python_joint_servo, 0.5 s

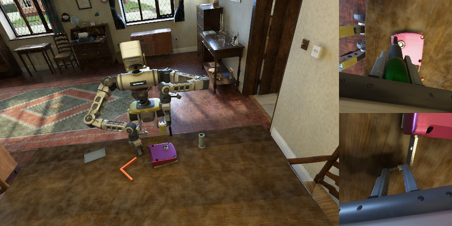R joints 57 28 -86 102 -126 79 -44, 396 -64 22, 10 6 -99, 87 47 12, 28. L joints 90 48 -76 117 -84 102 -25, 380 176 275, 0 1 -100, 100 -8 0, 34. Torso joints 421. Base. Camera 1372 162 987, -82 2 -57, 10 99 -11
right.servo_j([0.987, 0.497, -1.493, 1.776, -2.197, 1.385, -0.771])
right.gripper.move(0.028)
left.servo_j([1.576, 0.842, -1.335, 2.044, -1.461, 1.787, -0.440])
left.gripper.move(0.034)
torso.move(0.421)
base.move(0.000, 0.000, 0.000)

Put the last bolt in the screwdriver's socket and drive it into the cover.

right.servo_j([1.010, 0.550, -1.534, 1.840, -2.164, 1.346, -0.996])
right.gripper.move(0.025)
left.servo_j([1.578, 0.841, -1.334, 2.044, -1.459, 1.789, -0.439])
left.gripper.move(0.024)
